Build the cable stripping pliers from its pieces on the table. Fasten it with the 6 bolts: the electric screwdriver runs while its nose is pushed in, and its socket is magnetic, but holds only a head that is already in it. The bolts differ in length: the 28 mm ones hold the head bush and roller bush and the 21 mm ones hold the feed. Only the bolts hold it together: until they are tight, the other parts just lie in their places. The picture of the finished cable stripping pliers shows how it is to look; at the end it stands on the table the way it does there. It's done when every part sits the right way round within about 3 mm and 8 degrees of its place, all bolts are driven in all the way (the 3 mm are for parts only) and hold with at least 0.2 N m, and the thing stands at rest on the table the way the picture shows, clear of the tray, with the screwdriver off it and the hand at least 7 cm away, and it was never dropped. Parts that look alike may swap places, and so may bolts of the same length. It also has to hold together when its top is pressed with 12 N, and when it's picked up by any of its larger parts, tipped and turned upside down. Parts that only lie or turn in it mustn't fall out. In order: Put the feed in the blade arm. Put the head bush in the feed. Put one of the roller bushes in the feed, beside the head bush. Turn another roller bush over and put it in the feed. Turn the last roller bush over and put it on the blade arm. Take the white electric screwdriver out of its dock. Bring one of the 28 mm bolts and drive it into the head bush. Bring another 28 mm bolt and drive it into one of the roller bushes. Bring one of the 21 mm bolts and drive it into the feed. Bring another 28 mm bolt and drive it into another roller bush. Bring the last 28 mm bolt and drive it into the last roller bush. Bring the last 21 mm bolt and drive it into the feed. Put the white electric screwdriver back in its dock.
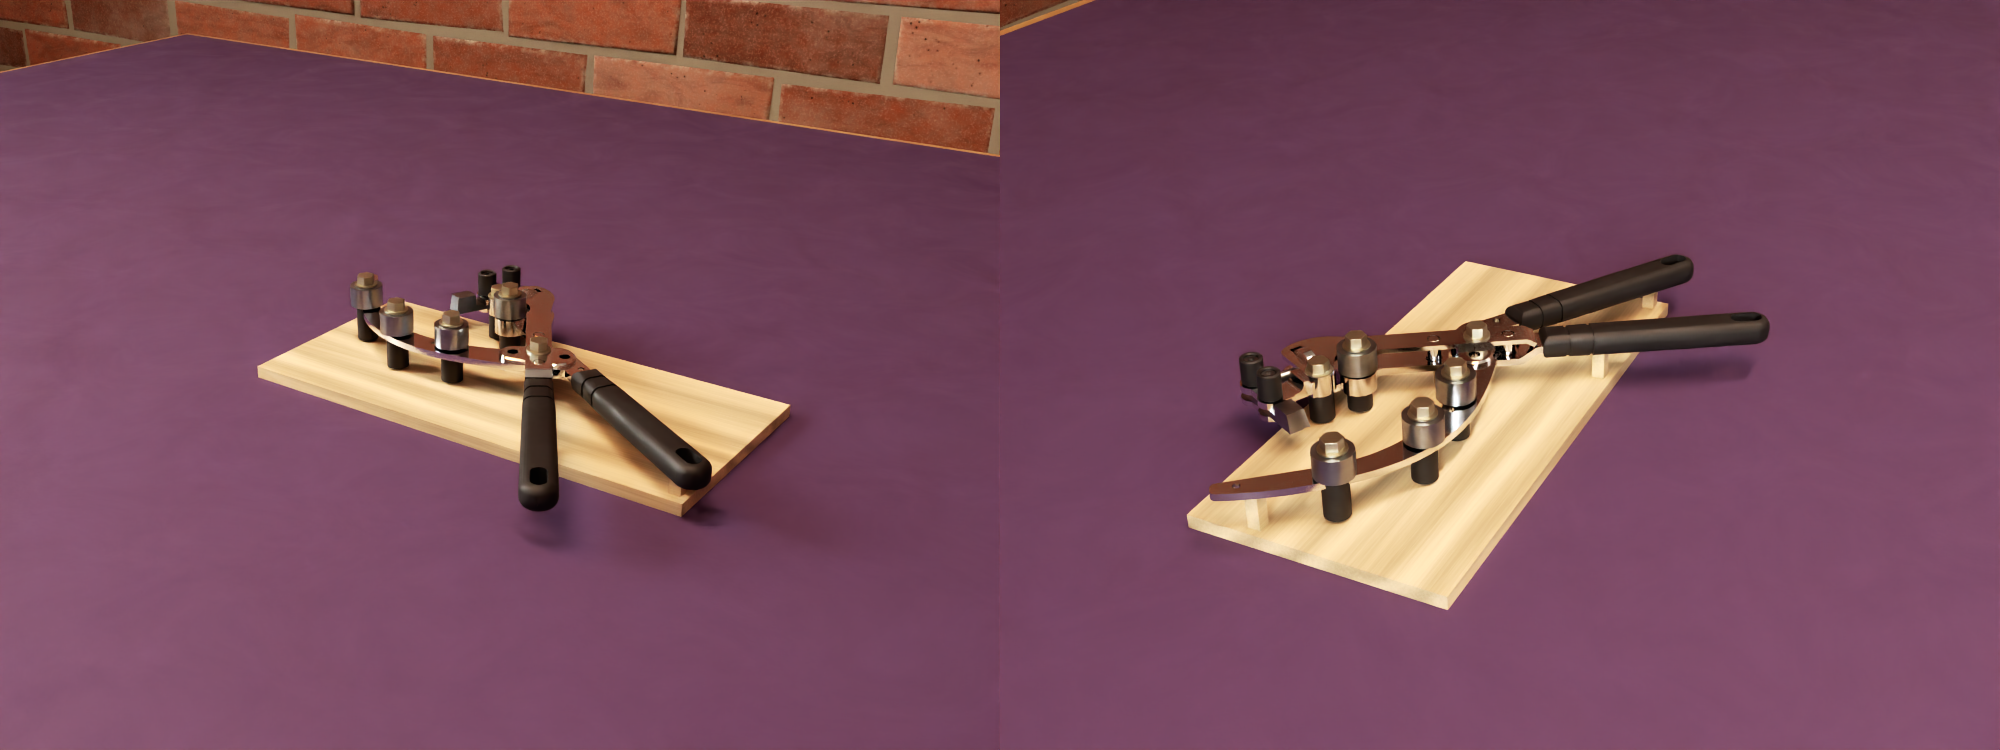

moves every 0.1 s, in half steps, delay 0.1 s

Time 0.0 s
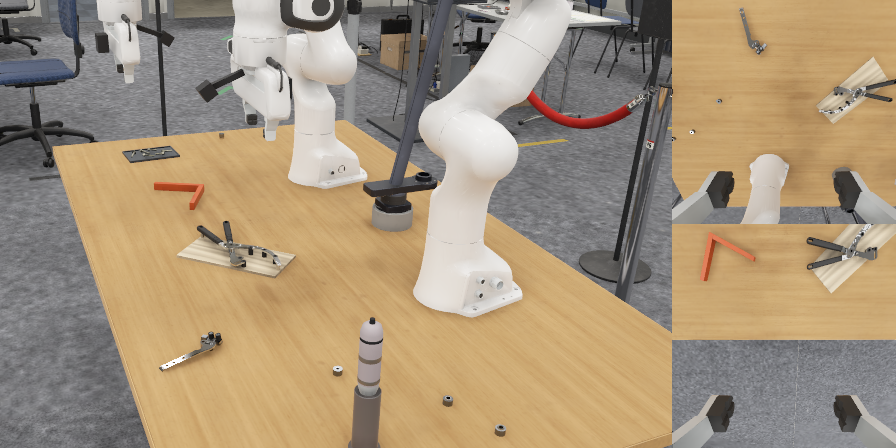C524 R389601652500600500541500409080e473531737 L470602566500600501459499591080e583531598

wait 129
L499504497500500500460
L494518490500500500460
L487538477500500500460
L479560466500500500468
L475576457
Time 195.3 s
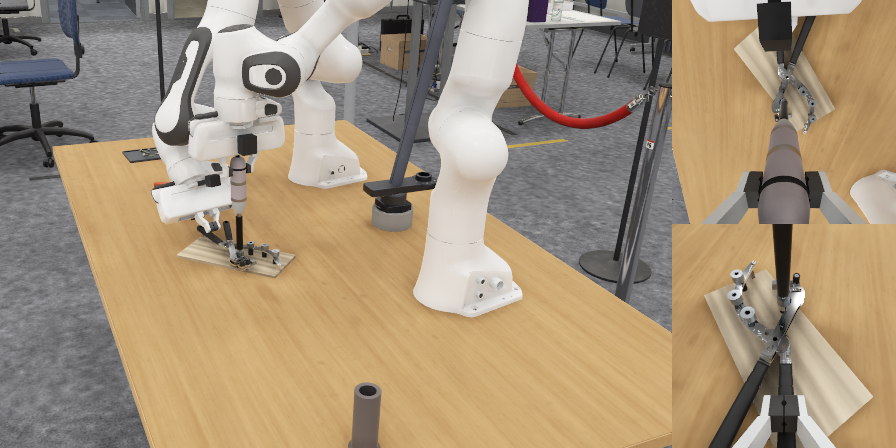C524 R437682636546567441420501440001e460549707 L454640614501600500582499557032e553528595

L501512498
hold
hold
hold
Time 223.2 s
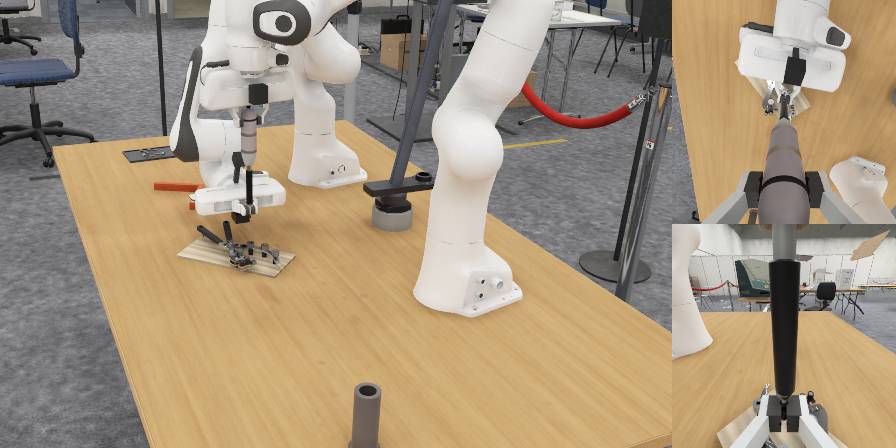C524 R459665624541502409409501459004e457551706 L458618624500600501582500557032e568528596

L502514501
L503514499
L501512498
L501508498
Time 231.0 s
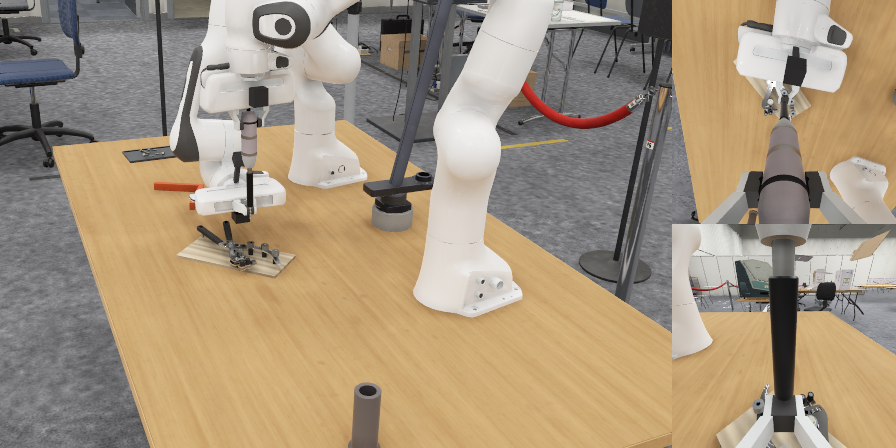C524 R459665624541501409409501459000e457551706 L458619624500600500582499557032e568528595

hold
hold
hold
hold
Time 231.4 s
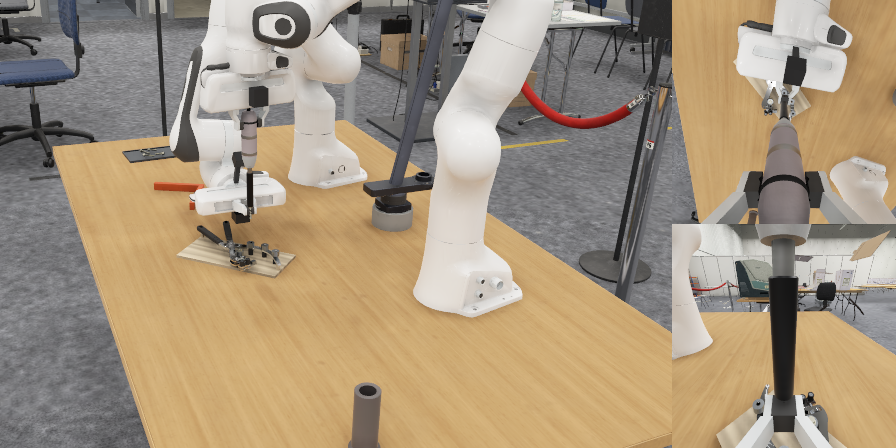C524 R459665624541501409409501459000e457551706 L458619624500600501582499557032e568528595

hold
hold
hold
hold
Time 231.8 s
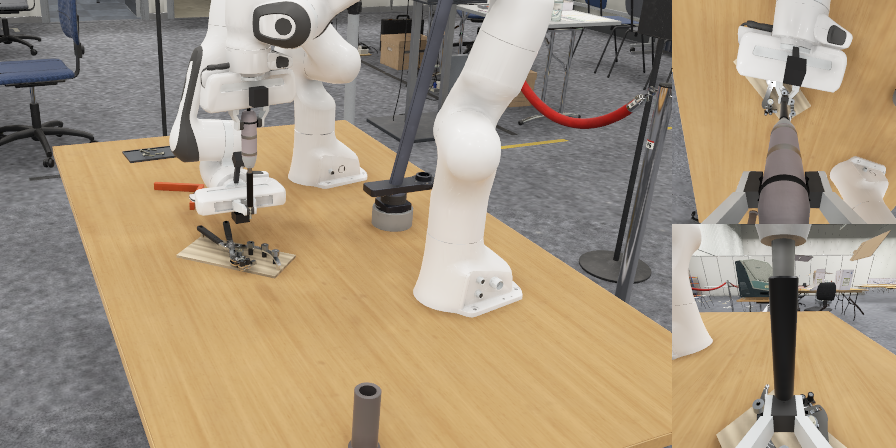C524 R459665624541501409409501459000e457551706 L458619624500600501582499557032e568528595

hold
hold
hold
hold
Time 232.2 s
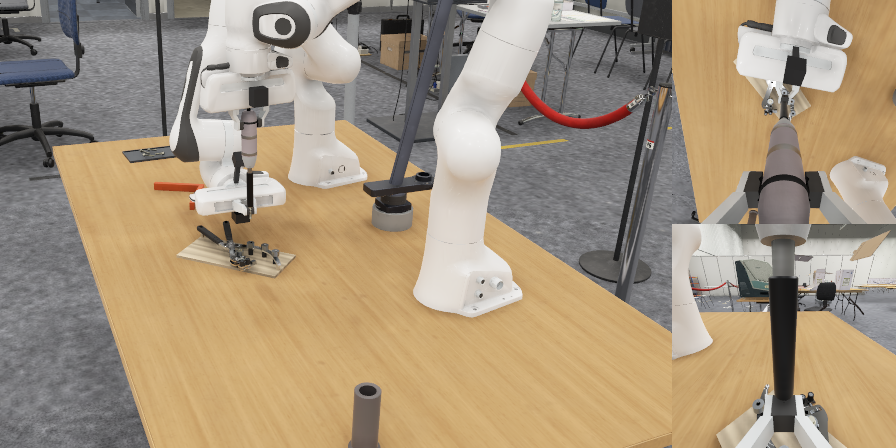C524 R459665624541501409409501459000e457551706 L458619624500600500582499557032e568528595

hold
hold
R500500500500500500524
hold
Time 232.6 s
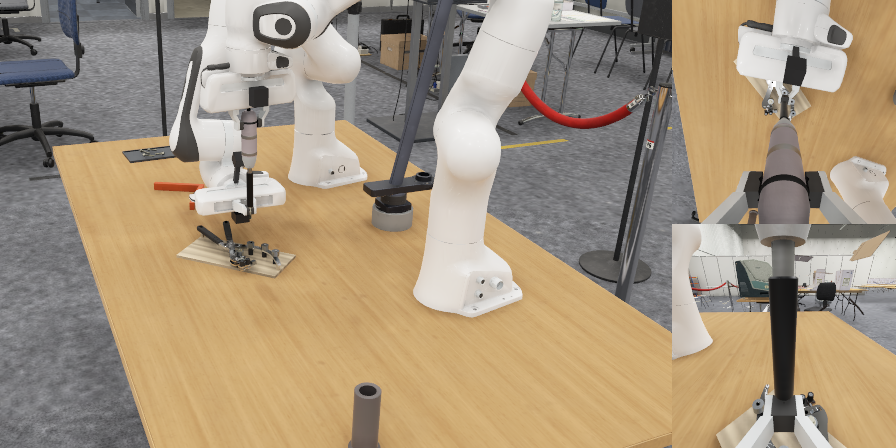C524 R459665624541501409409501459000e457551706 L458619624500600500582500557032e568528595

hold
hold
hold
R494500515
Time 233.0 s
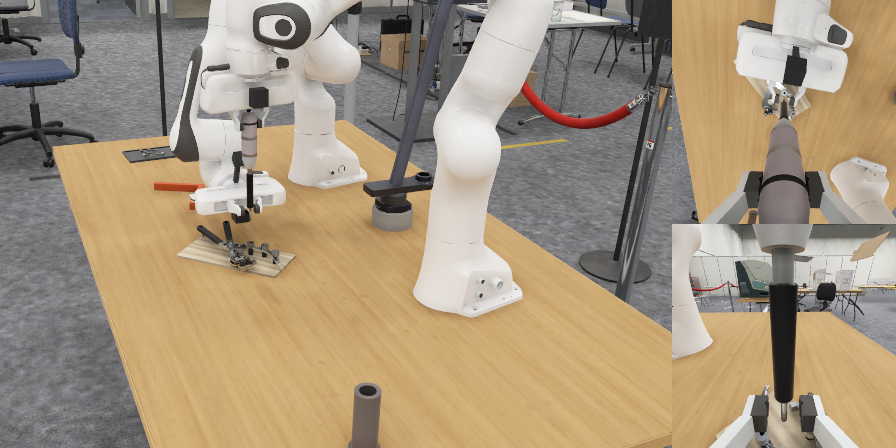C524 R459665624541501409409501459024e457551706 L458619624500600500582500557032e567528595

R486500531502500501482
R469506540512500507500
R455512537525498513500
R442522528543498521500
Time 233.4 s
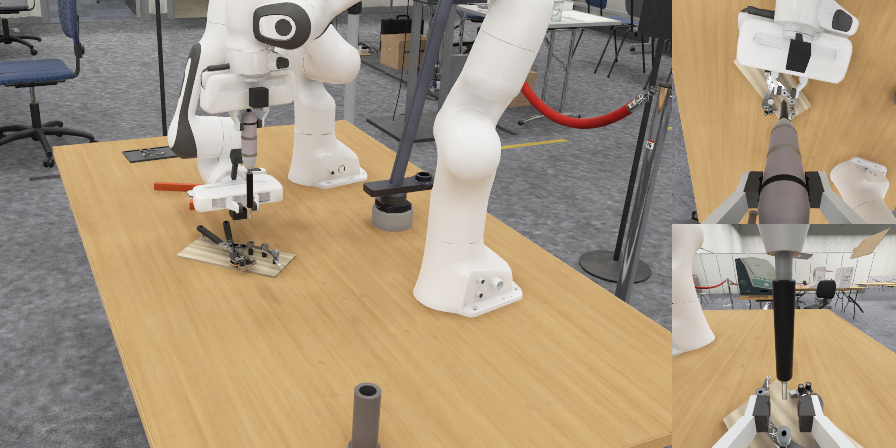C524 R456665629541505409409501459014e456549709 L458619624500600500582500557032e568528595

R434530517559498529500
R434530508563500531500 L499512502
R437530507559500529500 L498532504
R453536507546500524500 L500544504
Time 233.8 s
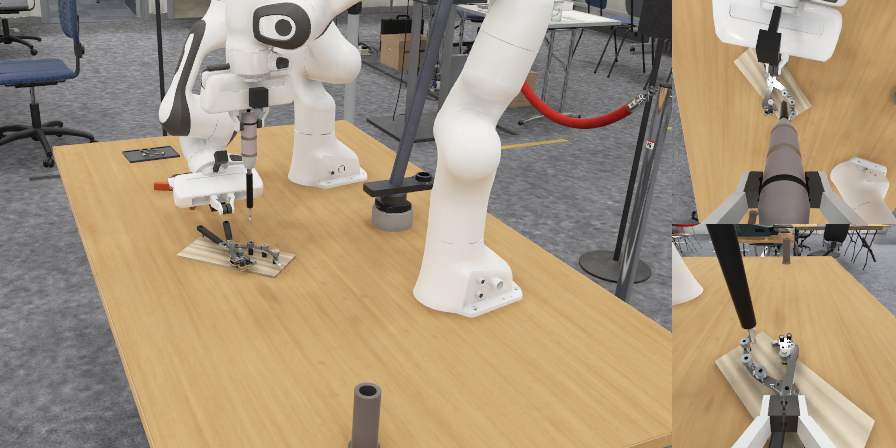C524 R443671634538543418409501458002e462543713 L458620624500600500582500557032e567528595

R469540504529502518500 L500544504
R486542501516502508500 L498536504
R496536500507500504500 L500530500
R500524500 L500518500
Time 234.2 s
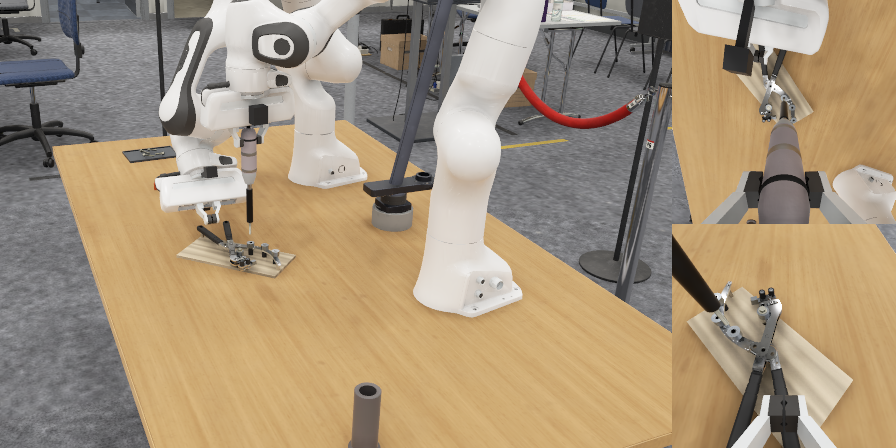C524 R436678635532565431409501459002e463545710 L458629625500600500582500557032e562528595

R500516500 L500510500
L500504500
R500504500
hold
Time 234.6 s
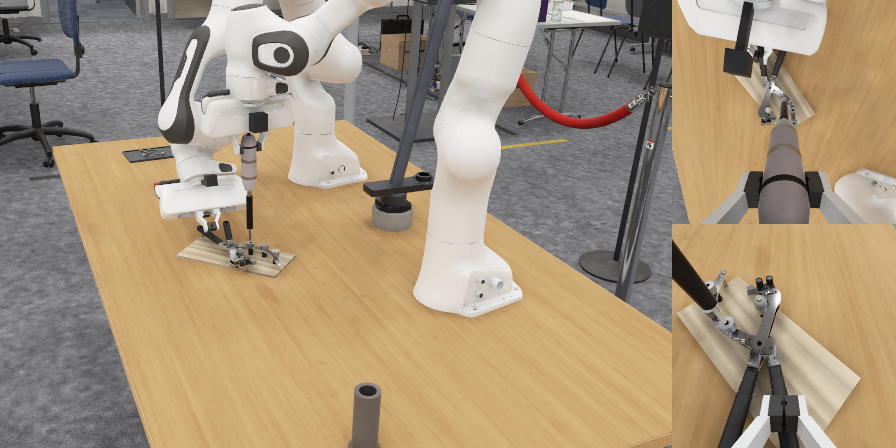C524 R436682635532566432409500458002e462548707 L458632625500600500582500557032e560528595

hold
hold
hold
hold
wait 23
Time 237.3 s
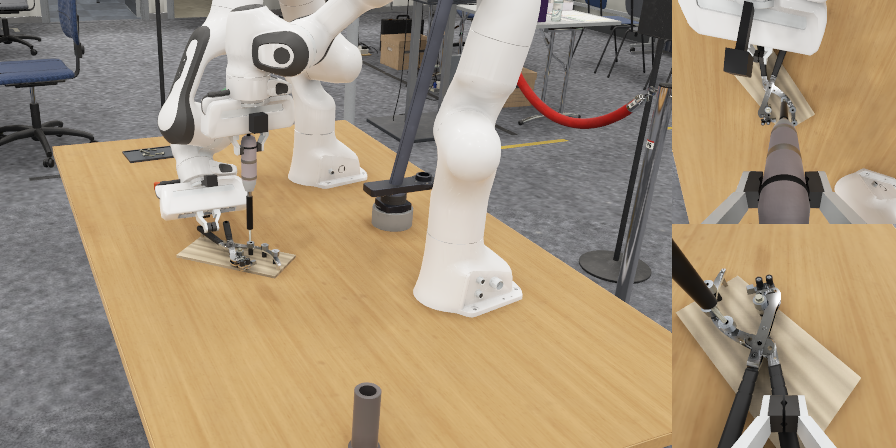C524 R436682635531566432409500458002e462548707 L458632625500600500582500557032e560528595

hold
L503500499
L503502499
L503502499
L500504500
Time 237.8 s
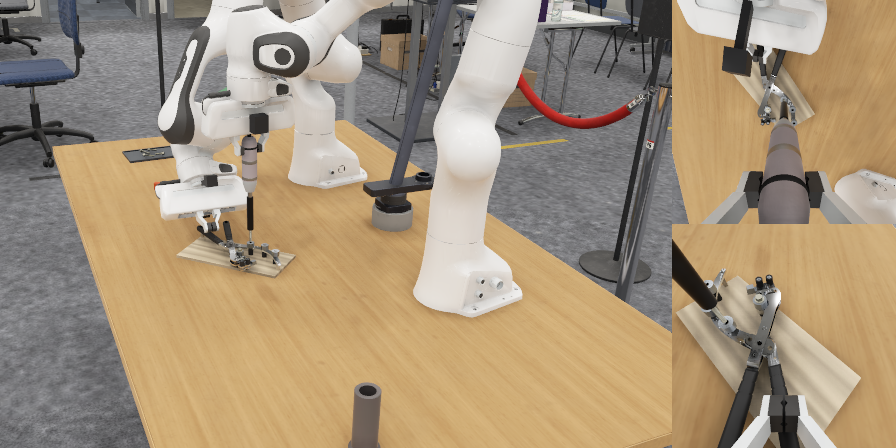C524 R436682635531566432409500458002e462548707 L458633625500600500582500557032e561528595

L500504500
L500504500
L500504500
L500504500
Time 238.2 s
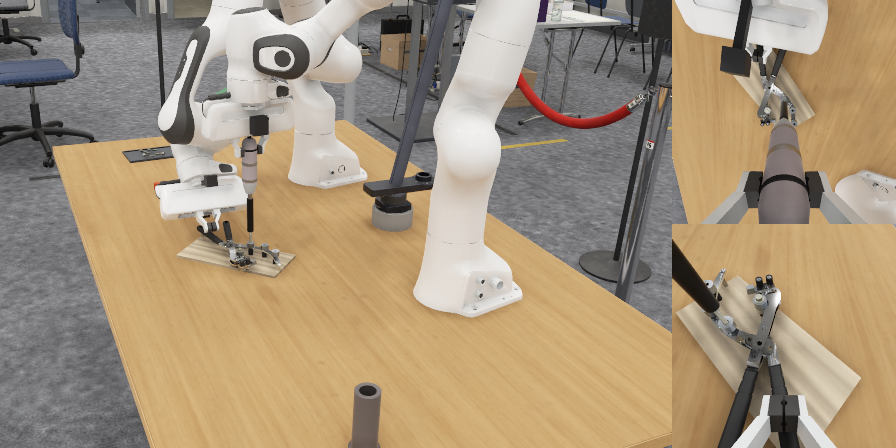C524 R436682635531566432409500458002e462548707 L458634625500600500582500557032e560528595

L500504500
L500504500
L500504500
L500504500
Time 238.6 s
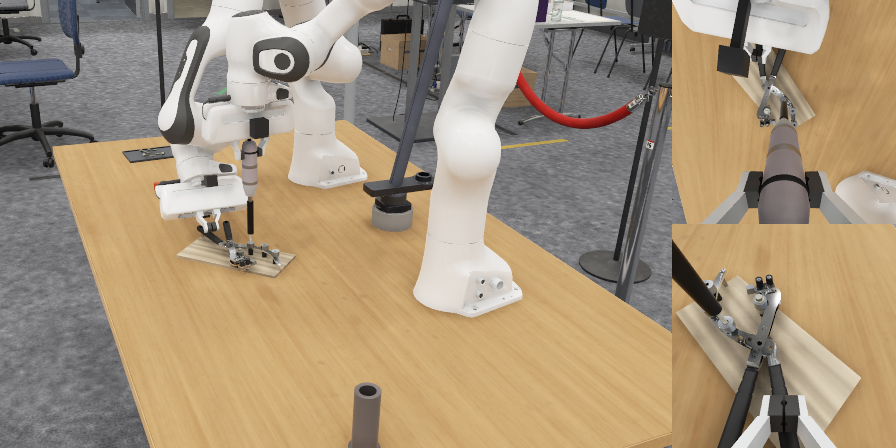C524 R436682635531566432409500458002e462548707 L458635625500600500582500557032e559528595

L500504500
L500504500
L500504500
L500504500
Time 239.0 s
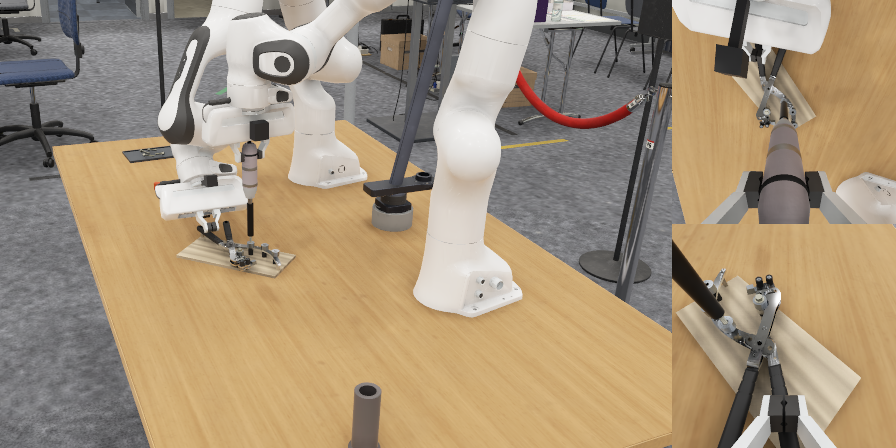C524 R436682635531566432409500458002e462548707 L458637625500600500582500557032e558528595

L500504500
L500504500
L500506500
L500506500
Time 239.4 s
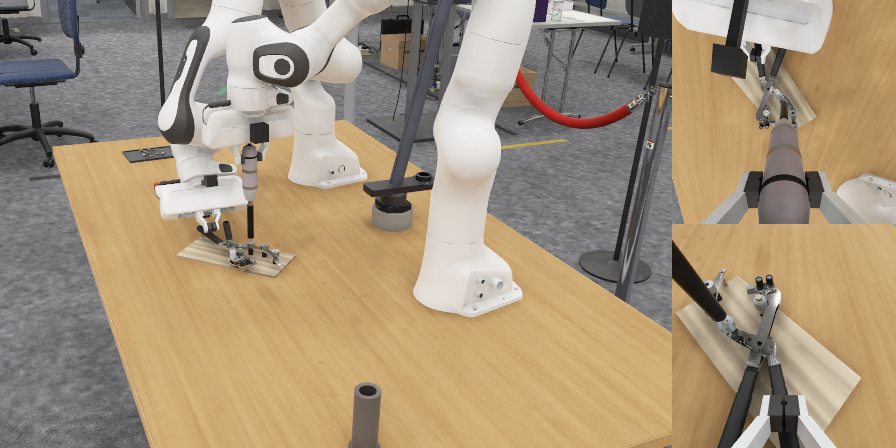C524 R436682635531566432409500458002e462548707 L458638625500600500582500557032e558528595

L500504500
L500504500
L500504500
L500498500
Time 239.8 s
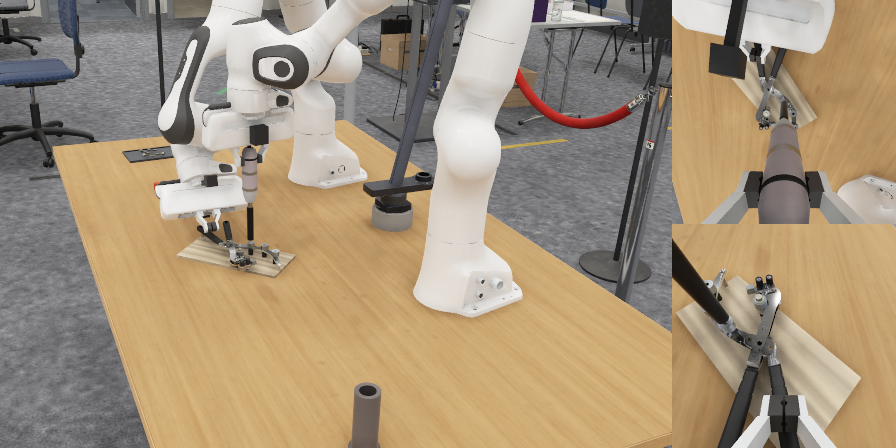C524 R436682635531566432409500458002e462548707 L458639625500600500582500557032e557528595

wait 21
L500500500
L500504500
L500506500
L500508500
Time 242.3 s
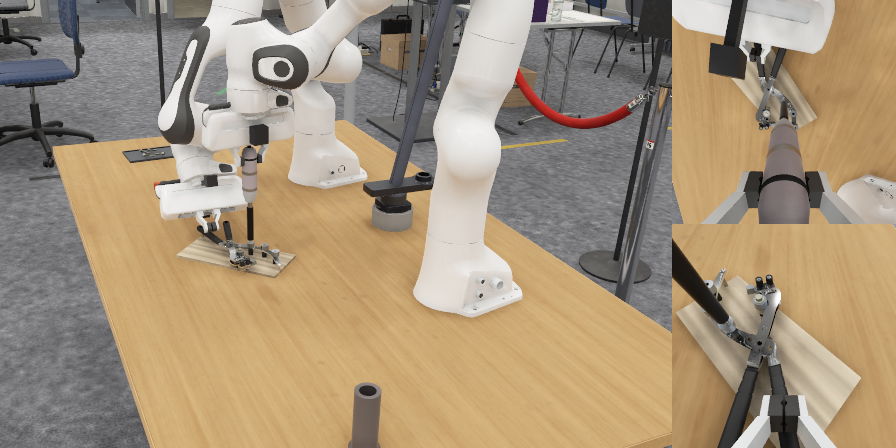C524 R436682635531566432409500458002e462548707 L458639625500600500582500557032e557528595

hold
L500508500
hold
hold
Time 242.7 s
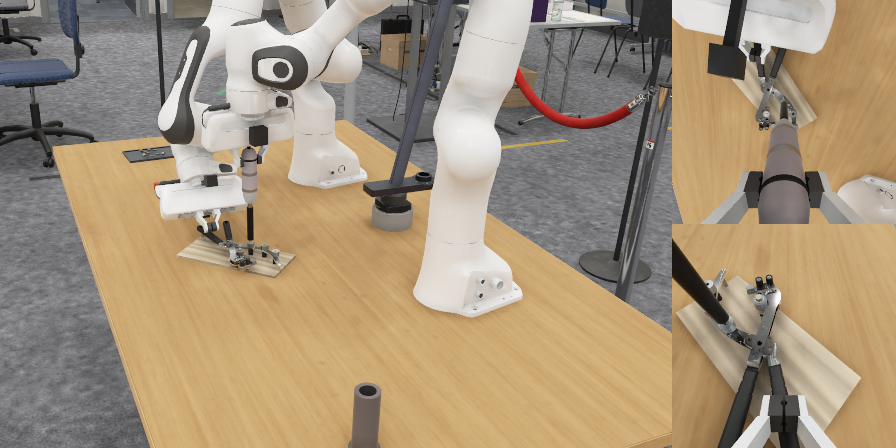C524 R436682635531566432409500458002e462548707 L458639625501600500582499557032e556528595

L503508499
hold
hold
L500508500
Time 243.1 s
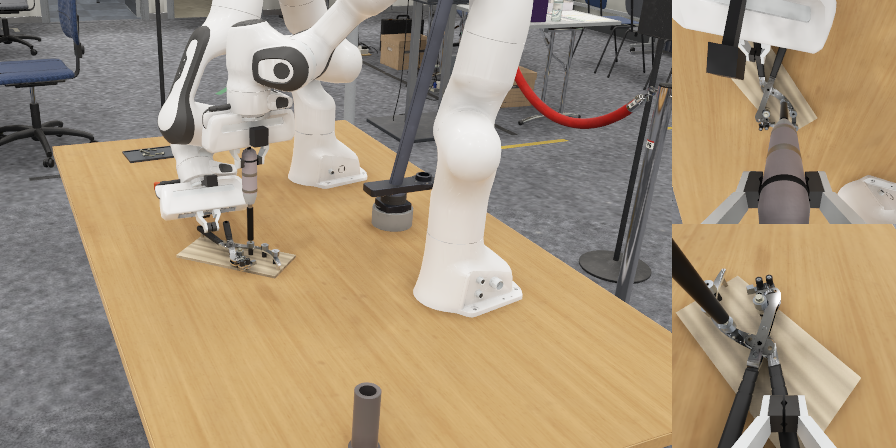C524 R436682635531566432409500458002e462548707 L458640625500600500582500557032e556528595

L500510500
hold
hold
L502510501
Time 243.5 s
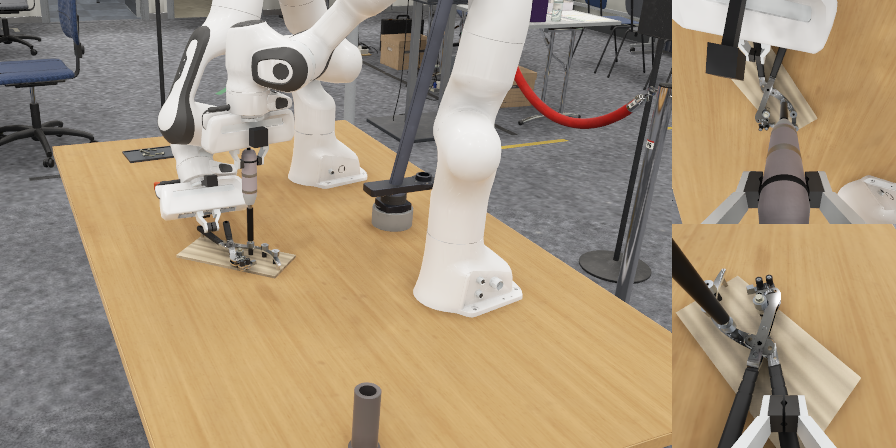C524 R436682635531566432409500458002e462548707 L458640625501600500582499557032e556528595

hold
hold
hold
hold
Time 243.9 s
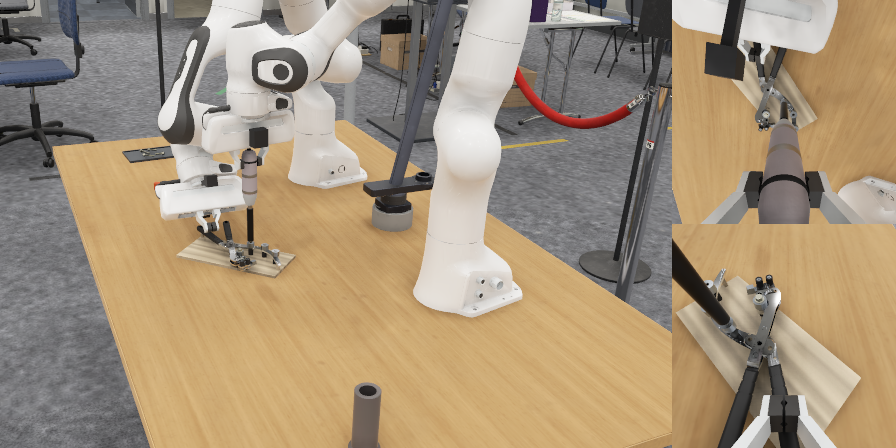C524 R436682635531566432409500458002e462548707 L458640625500600500582500557032e555528596

L501510498
hold
L502510501
L502510501
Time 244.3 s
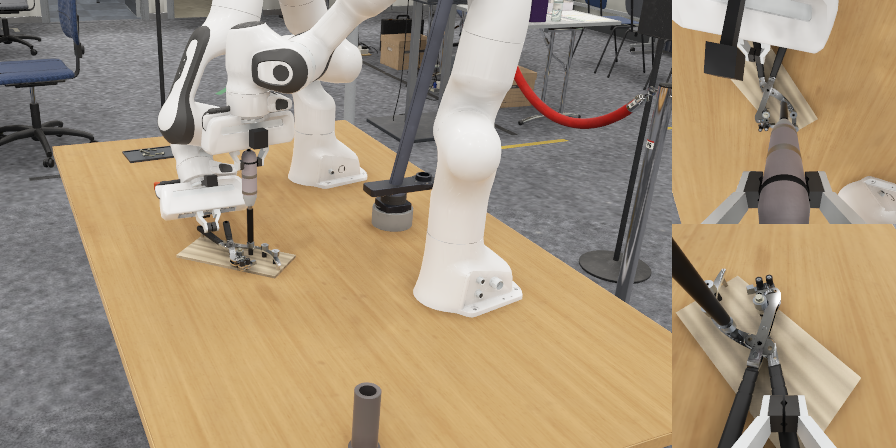C524 R436682635531566432409500458002e462548707 L458641625501600500582499557032e555528595

hold
hold
hold
hold
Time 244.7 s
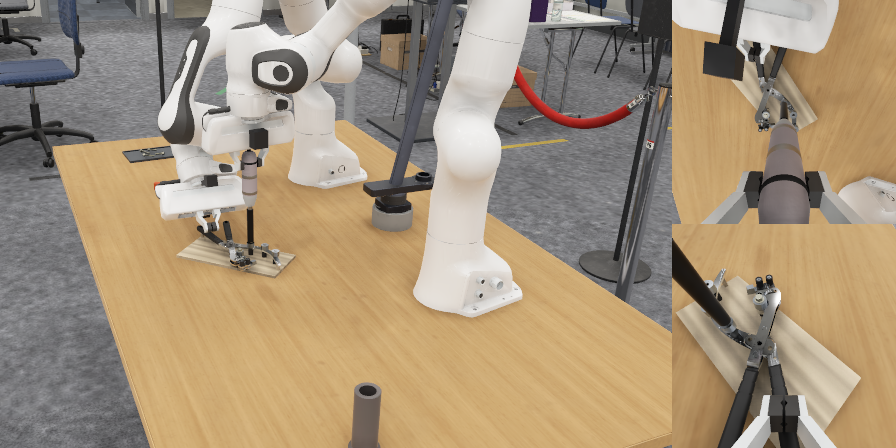C524 R436682635531566432409500458002e462548707 L458641625500600500582500557032e555528595

hold
L502510501
hold
L500510500
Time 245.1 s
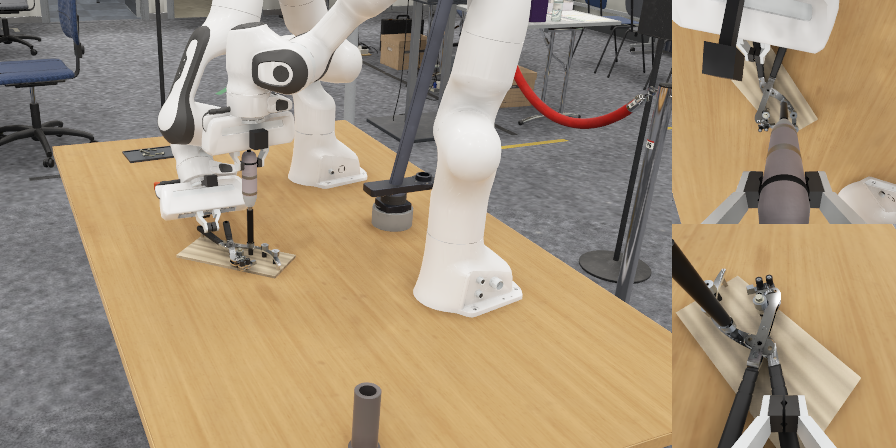C524 R436682635531566432409500458002e462548707 L458641625500600500582500557032e555528596

hold
L501510498
hold
L502510501
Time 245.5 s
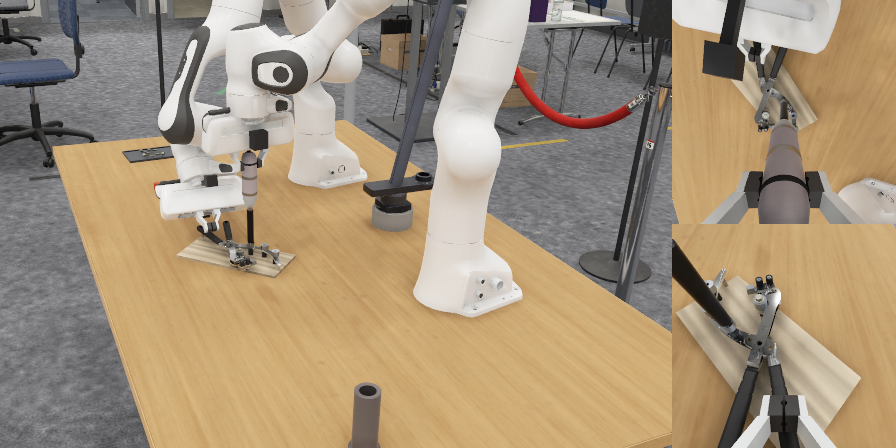C524 R436682635531566432409500458002e462548707 L458641625501600500582499557032e555528596

hold
hold
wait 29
R500502500
R500504500
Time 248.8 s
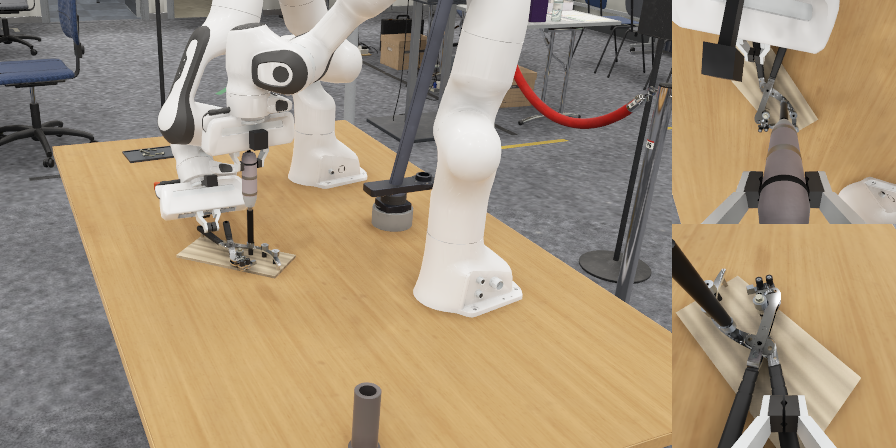C524 R436682635531566432409500458002e462548707 L458641625501600500582500557032e555528596

R500504500 L503506499
R500504500 L501504498
L500502500
R500504500 L500502500
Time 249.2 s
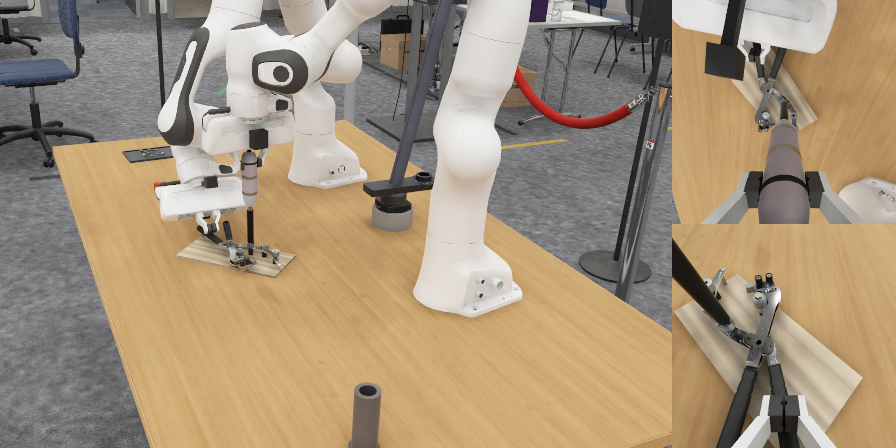C524 R436683635531566432409500458002e461548707 L458641625501600500582499557032e555528595

L502500501
R500504500 L502498501
R500504500 L502496501
L501492498
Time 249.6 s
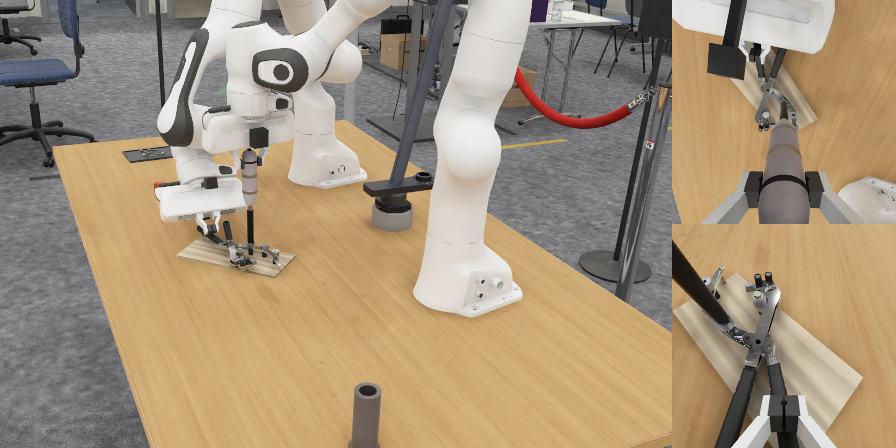C524 R436684635531566432409500458002e461548706 L458640625500600500582500557032e556528595

R502506501 L501484498
L500474500
L499462502
L499448502
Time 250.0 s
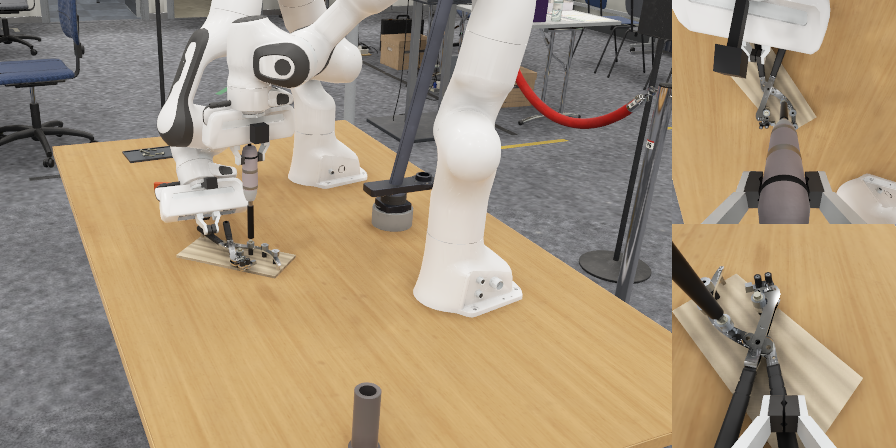C524 R436684635531566432409500458002e461549706 L459637625500600500582500557032e558528595

L499424502
R501496503 L500412500
R501470503 L500410500
R500444504 L500424500
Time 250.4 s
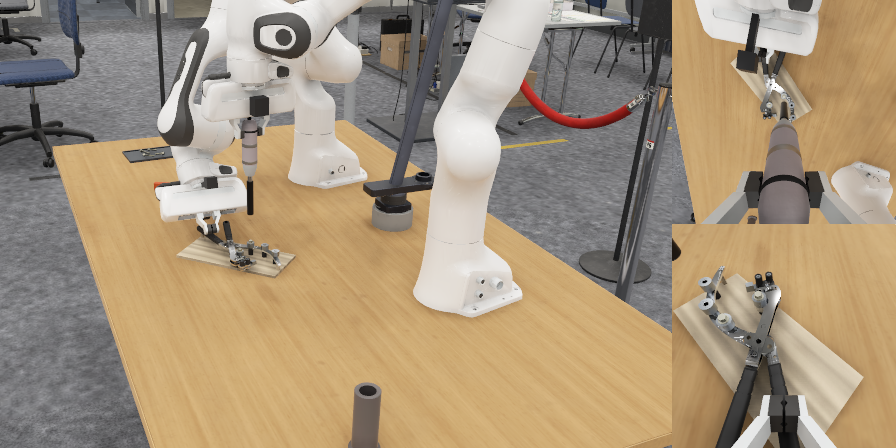C524 R436683636532566432409501458002e461548707 L459622625500600500582500557032e566528595

R496434516503504499500 L500444500
R495448538509508496511 L498464499
R493464564515512492500 L500480500
R489480589519518490500 L500490500
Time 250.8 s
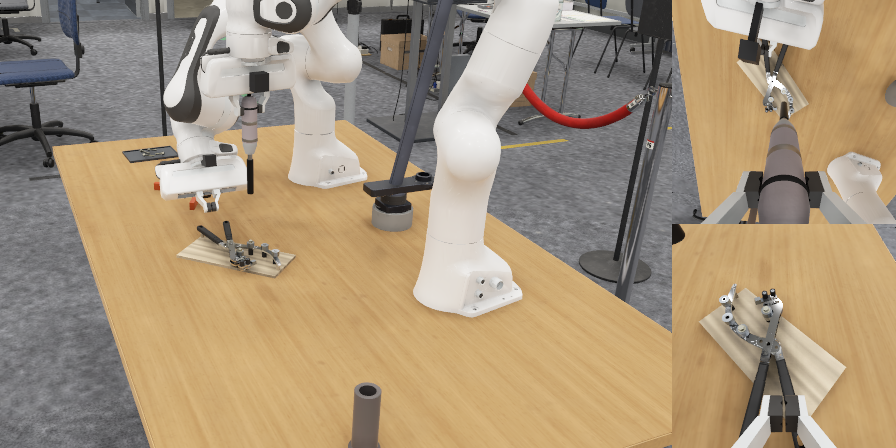C524 R435671641530568433407504462006e466541716 L458611625500600500582500557032e570528594

R485488605522522489500 L500496500
R482490615522524489500
R479492616522526489500
R475496616524526490500
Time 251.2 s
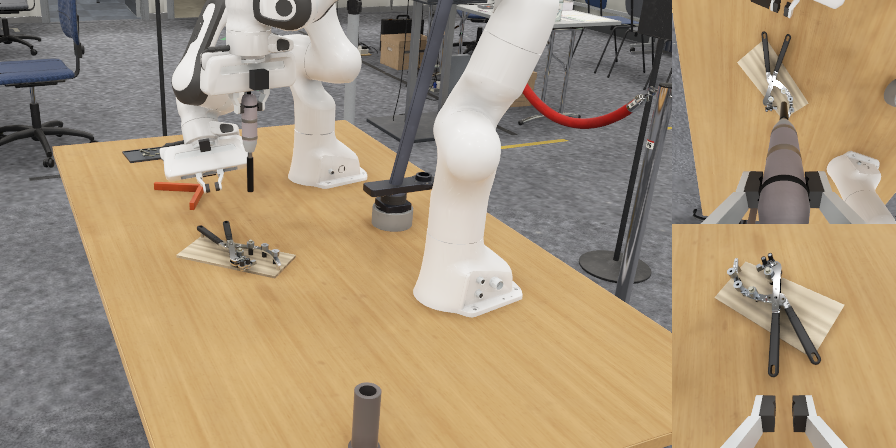C524 R433668663525575439403516480013e470534728 L459610625500600500582500557032e571528594

R470498616524526488500
R469498617524528490500
R469498615523528492500
R468498612523530492500
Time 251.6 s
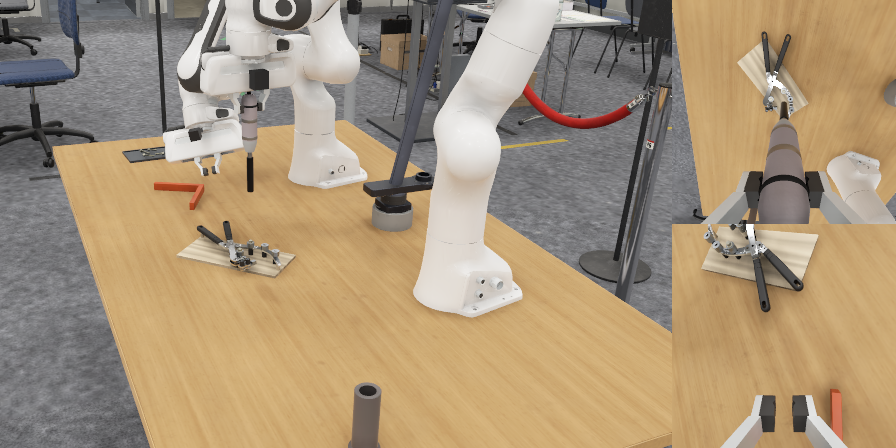C524 R427667687520582447403525502013e474530740 L458611625500600500582500557032e571528594

R461500613522530493500
R459502612522530493500
R454504612521532495500
R451506610521532495500
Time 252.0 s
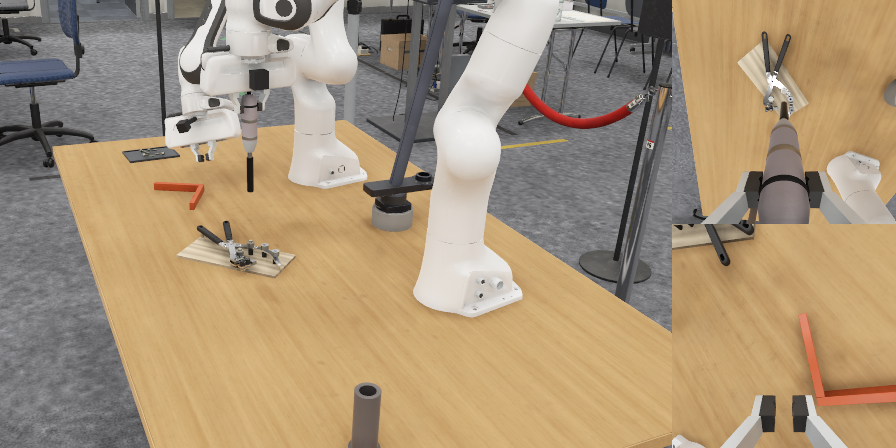C524 R420667710514589456408528527013e477529750 L458611625500600500582500557032e571528594

R451508610520532497500
R451510610520534497500
R449510609519534499500
R445512607519534499500
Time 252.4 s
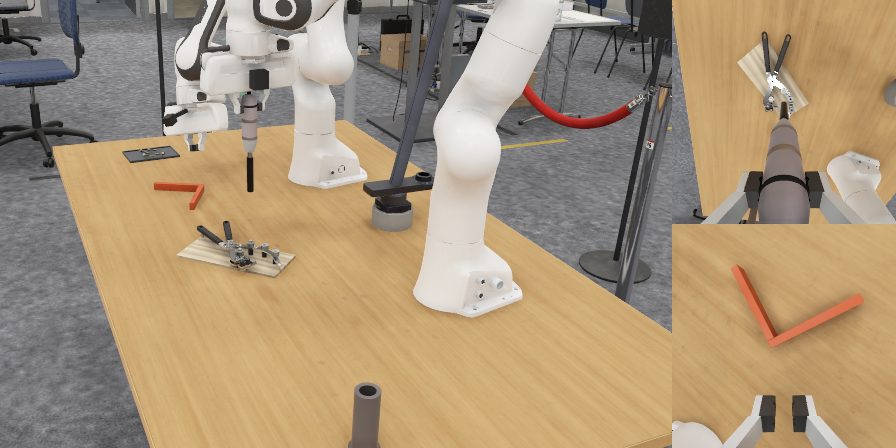C524 R411669733508593465418526552013e476529753 L458611625500600500582500557032e571528594

R440512604518534500500
R438516603518534500500
R437516602517534502500
R438516600516534504500
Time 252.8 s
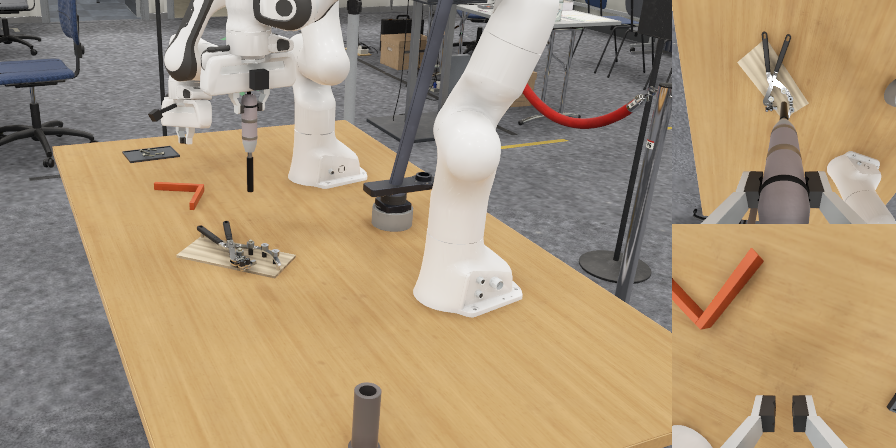C524 R399671755501597476434519572013e468530753 L458611625500600500582500557032e571528594

R434516599514534503500
R431518599513534505500e430530479
R428522598513534505500
R426524592512534507500
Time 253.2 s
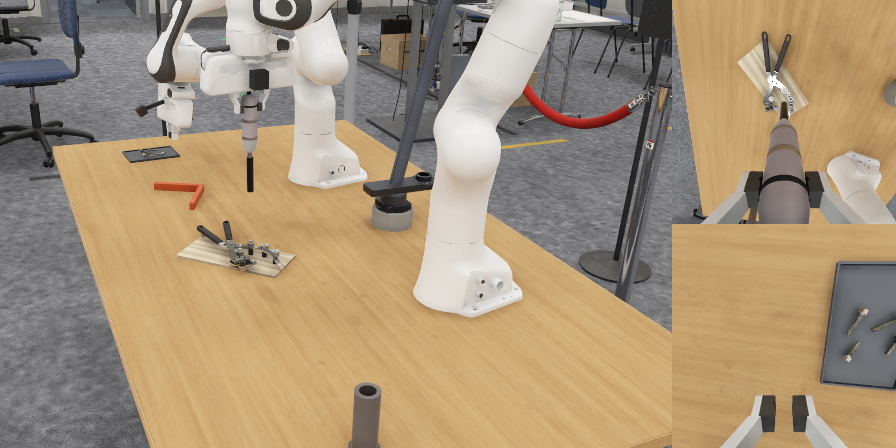C524 R386675775494599485453510588013e455535750 L458611625500600500582500557032e571528594

R429526587512532507500
R437526575510528507500
R452530556508520506500
R469534538506514506500
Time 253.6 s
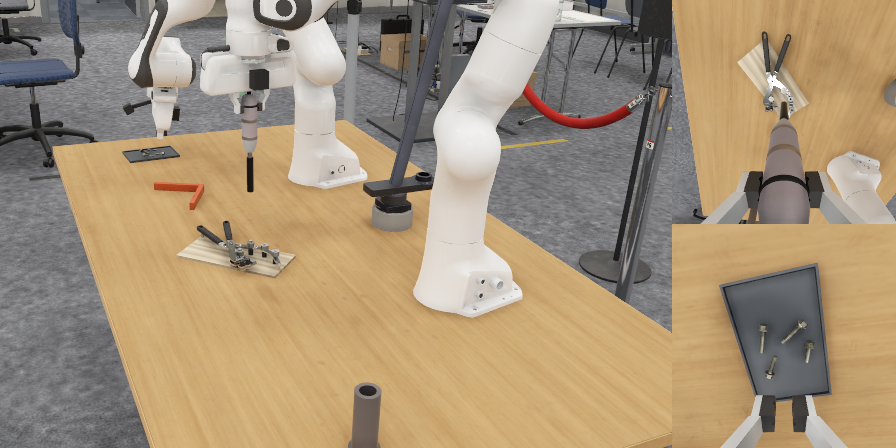C524 R372680793488599494473502596013e440544748 L459611625500600500582500557032e571528594

R483536518
R494532506
R497518501
hold
